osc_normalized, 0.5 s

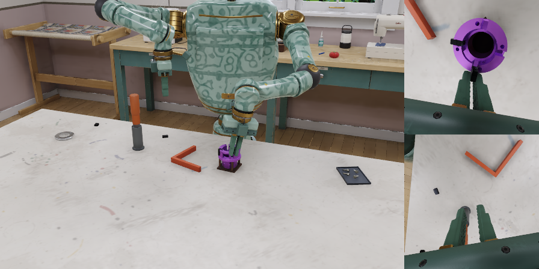R 435 -200 241, 1 1 -100, 95 32 1, 18. L 572 65 83, 6 -18 -98, -32 93 -19, 6. Base. Camera 1846 183 705, -90 -16 -40, -17 99 -1

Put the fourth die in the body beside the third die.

[0.000, 0.000, 0.000, 0.000, 0.000, 0.000, 0.66, 0.003, -0.011, -0.009, 0.256, 0.088, 0.000, 1.00, 0.000, 0.000, 0.000]
